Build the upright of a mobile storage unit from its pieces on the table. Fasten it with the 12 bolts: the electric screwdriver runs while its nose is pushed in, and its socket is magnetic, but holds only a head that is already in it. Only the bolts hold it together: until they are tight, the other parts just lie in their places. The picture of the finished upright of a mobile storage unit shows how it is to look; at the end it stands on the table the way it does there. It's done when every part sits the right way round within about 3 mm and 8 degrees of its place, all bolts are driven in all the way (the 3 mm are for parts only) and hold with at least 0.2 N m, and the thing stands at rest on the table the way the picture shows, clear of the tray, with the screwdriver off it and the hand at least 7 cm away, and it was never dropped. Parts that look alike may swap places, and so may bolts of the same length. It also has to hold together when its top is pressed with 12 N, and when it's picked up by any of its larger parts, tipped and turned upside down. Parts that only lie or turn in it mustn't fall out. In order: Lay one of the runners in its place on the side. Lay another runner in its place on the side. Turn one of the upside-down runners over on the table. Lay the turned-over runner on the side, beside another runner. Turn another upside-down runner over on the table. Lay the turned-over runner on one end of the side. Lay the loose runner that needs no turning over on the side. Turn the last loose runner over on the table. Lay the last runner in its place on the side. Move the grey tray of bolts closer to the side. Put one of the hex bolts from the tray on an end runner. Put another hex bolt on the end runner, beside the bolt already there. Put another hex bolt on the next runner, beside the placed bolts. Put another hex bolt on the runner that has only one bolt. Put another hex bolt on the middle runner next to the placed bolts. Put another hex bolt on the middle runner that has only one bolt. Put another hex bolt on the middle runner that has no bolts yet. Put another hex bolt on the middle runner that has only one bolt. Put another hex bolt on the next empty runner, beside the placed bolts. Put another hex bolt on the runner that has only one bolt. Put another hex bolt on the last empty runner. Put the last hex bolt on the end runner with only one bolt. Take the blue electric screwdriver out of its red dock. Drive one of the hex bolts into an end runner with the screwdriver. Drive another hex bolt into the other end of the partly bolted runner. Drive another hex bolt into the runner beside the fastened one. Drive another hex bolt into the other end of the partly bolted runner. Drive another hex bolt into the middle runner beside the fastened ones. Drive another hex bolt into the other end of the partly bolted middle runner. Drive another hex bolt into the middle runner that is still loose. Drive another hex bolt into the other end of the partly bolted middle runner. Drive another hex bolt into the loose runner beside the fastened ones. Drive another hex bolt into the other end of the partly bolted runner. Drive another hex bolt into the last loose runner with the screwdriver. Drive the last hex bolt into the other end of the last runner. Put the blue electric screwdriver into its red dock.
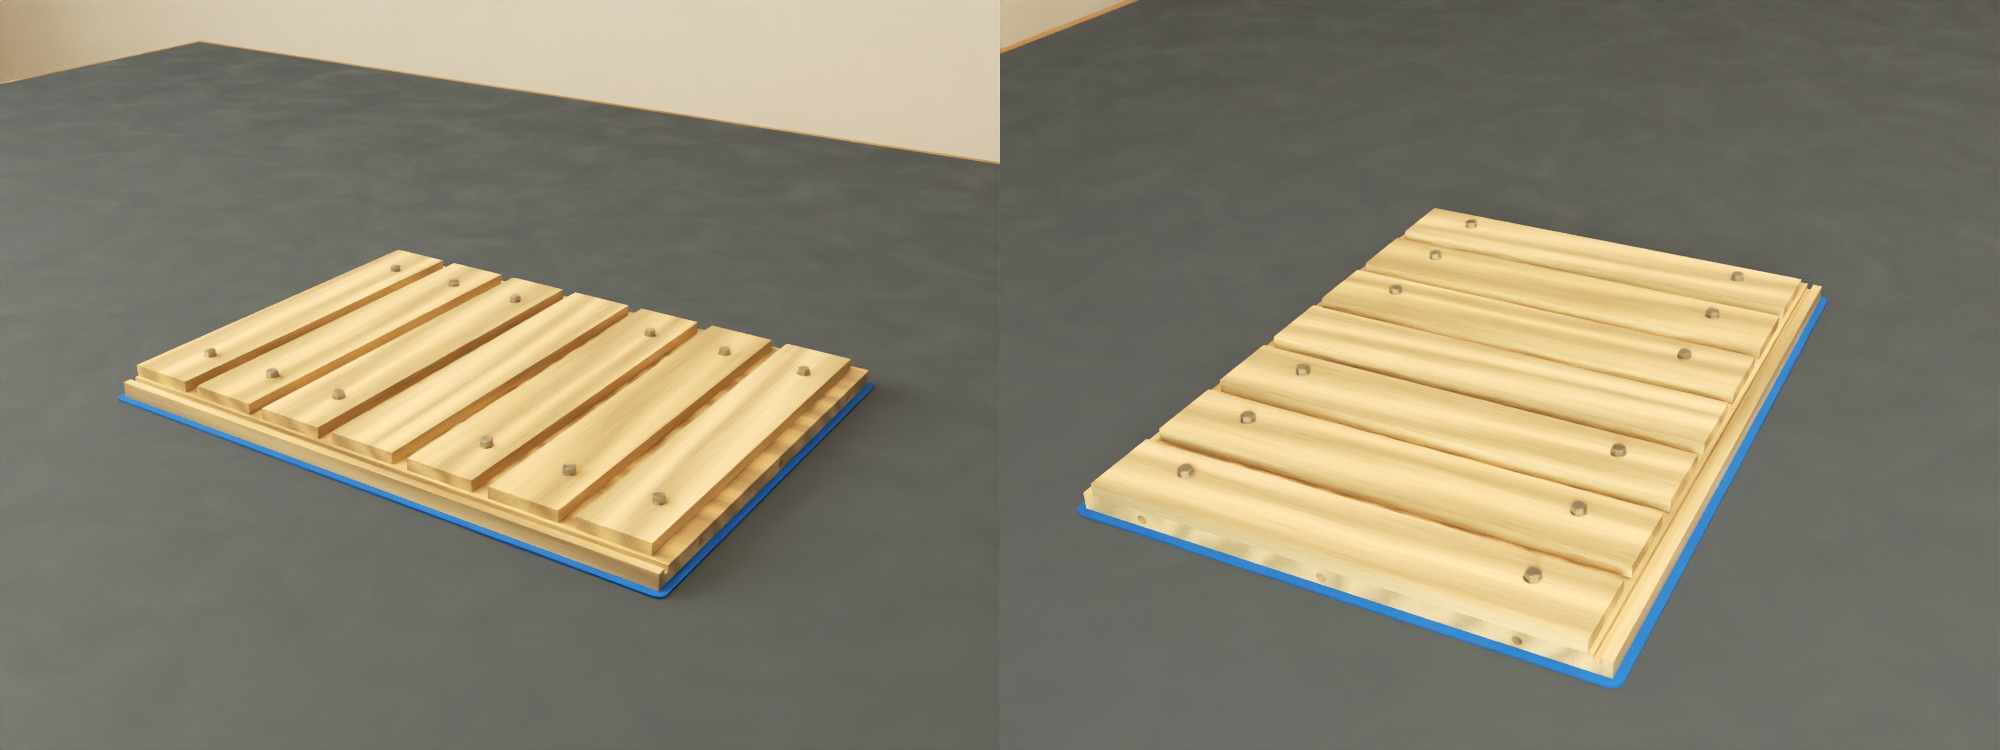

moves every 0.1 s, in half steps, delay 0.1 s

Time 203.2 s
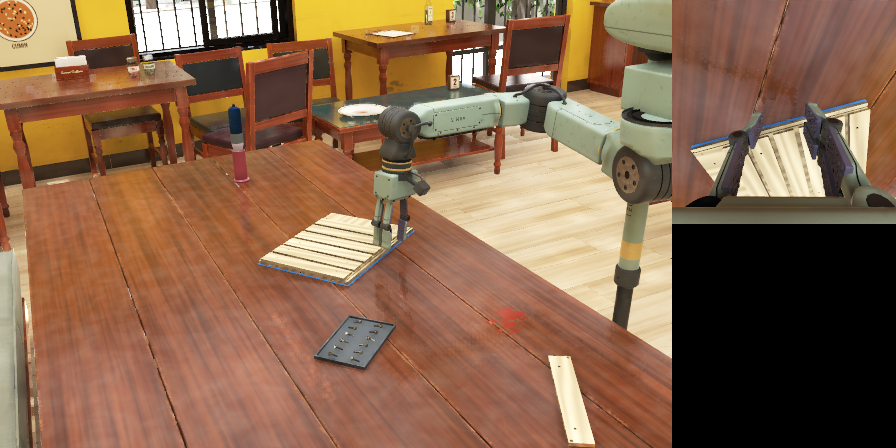C523 R526656592492600494426490433052e612597636

R536496404500518498500
R538498405500518498500
R538498405500518498500
R538496403500518498500
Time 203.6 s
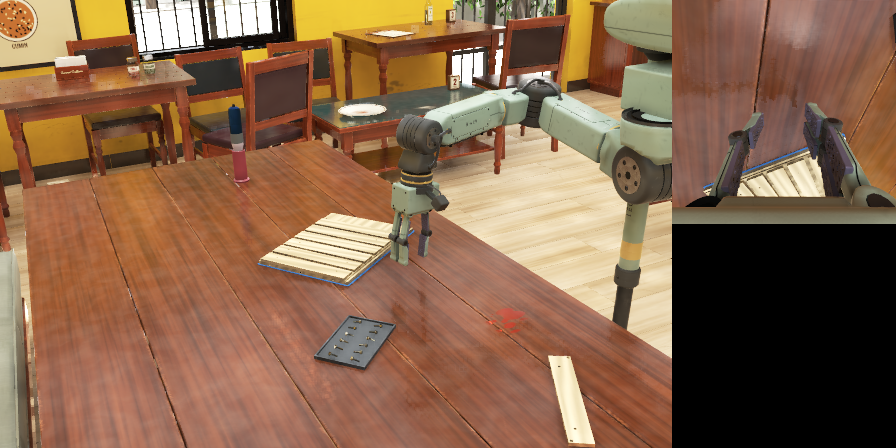C523 R535655571493600496417492444052e606593633

R538496405500518498500
R539494403499518496500
R538496405499518496500
R536498408500518498500
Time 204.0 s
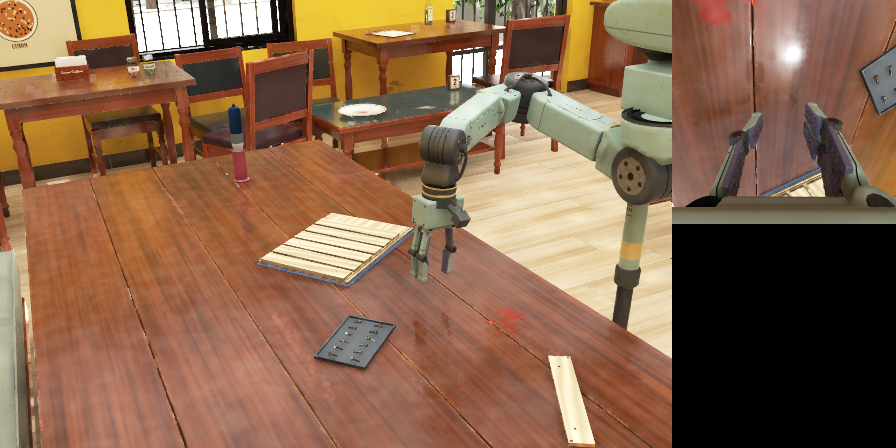C523 R543654550494600497410493456052e595589626

R538498405500518498500
R538496403500518498500
R538496405500518498500
R541498402500518498500
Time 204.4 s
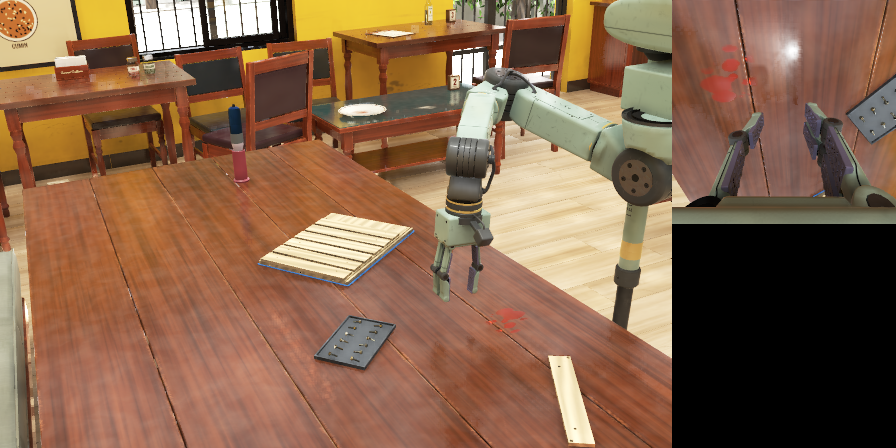C523 R552653529495600499405494469052e580584613

R541496400499518496500
R541494400499518496500
R539494403500518498500
R538494407500518498500
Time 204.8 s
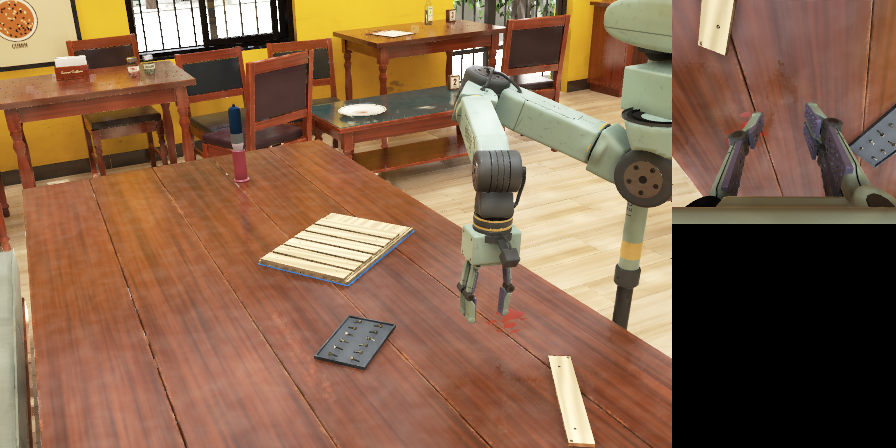C523 R561653507496600500402497483052e567579594

R538496407500518498500e454504408
R538500403498518498500e452530404
R539500401498518498500
R541498402500518498500e472504394
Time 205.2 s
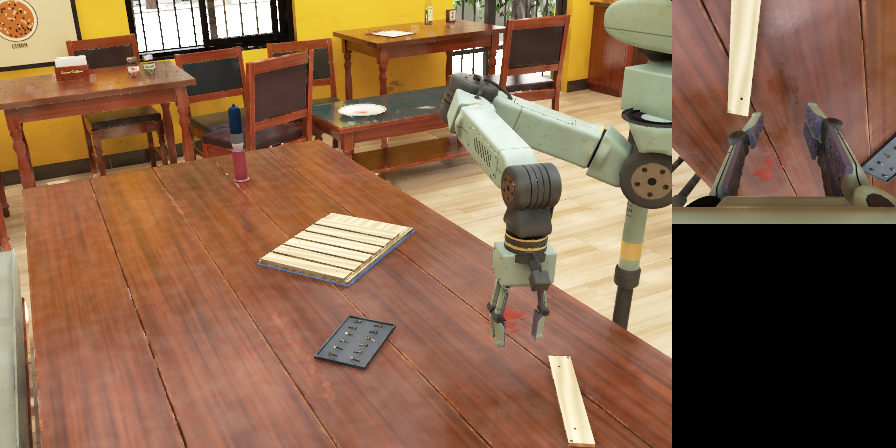C523 R569652486498600500400498496052e558581572

R542498404500518498500
R537500410498518498500
R530504424498514498500
R524508441498510498500
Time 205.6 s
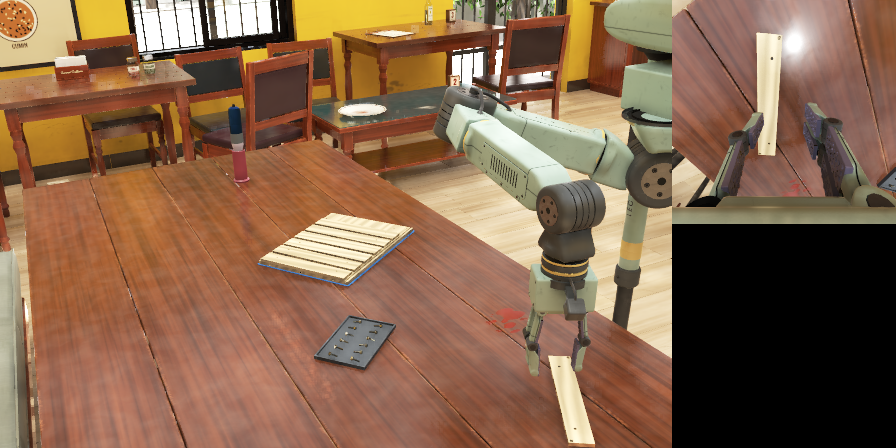C523 R578652466499600500401499510052e555581550

R516510463498508500500
R508510482
R503506493
hold
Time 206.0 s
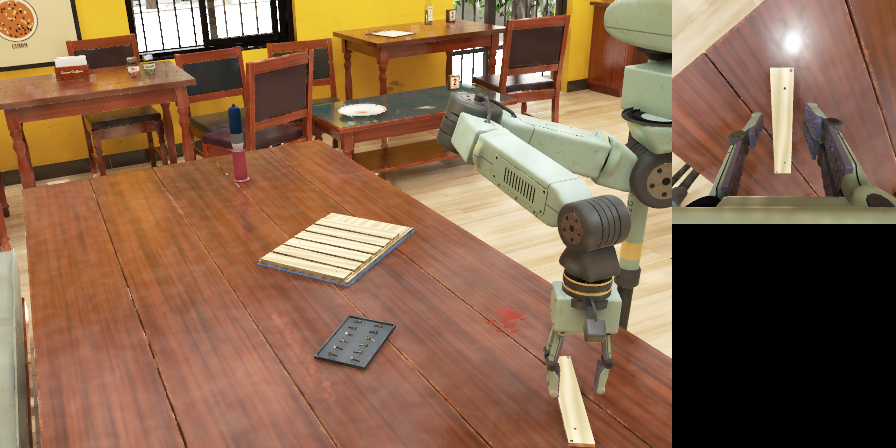C523 R581654459499600500401499515052e555581544

hold
hold
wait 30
R498504492
R498508482500500500503
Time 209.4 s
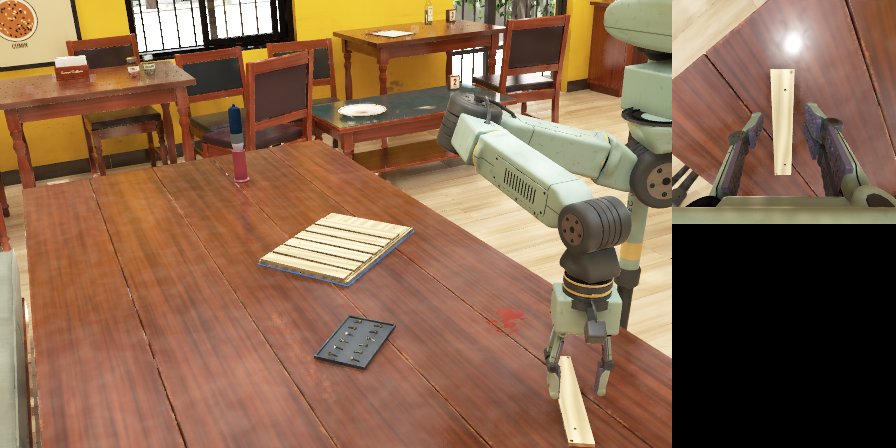C523 R581654458499600500401499515052e555582544

R496514466
R494520454500500500497
R495526450
R496528454
